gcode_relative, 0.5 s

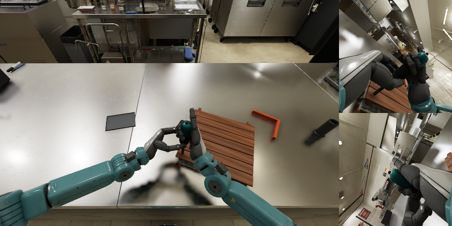R 430 -4 223, 22 89 39, 97 -25 2, 0, tips 67 96 78, 20 29 79, 5 26 64. L 420 -47 148, -9 -99 7, -100 9 0, 27, tips 16 -25 124, 22 -68 125, 4 -66 125. Base. Head 0 48. Camera 151 0 589, 67 0 -74, 0 -100 0

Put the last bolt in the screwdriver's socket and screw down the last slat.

T1 G91 G1 X0.7 Y0.3 Z-1.4
T2 G91 G1 X0.1 Y-0.3 Z-0.7 A0.0 B0.0 C0.0 S12.8
